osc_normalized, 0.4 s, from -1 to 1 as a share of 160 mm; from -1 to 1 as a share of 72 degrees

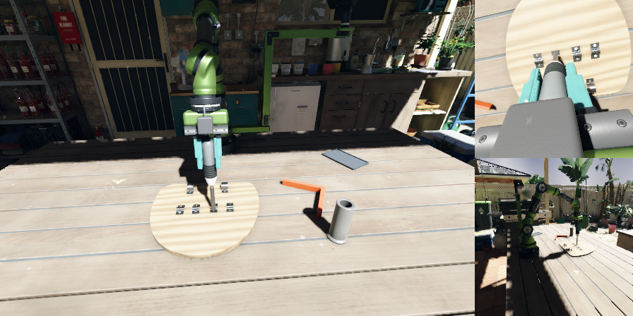R 444 -10 170, 16 -1 -99, -1 -100 1, 32. Camera 906 29 422, -88 5 -47, 7 100 -2

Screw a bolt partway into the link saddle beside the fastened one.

[0.003, -0.016, 0.007, 0.000, 0.000, 0.000, 0.99]
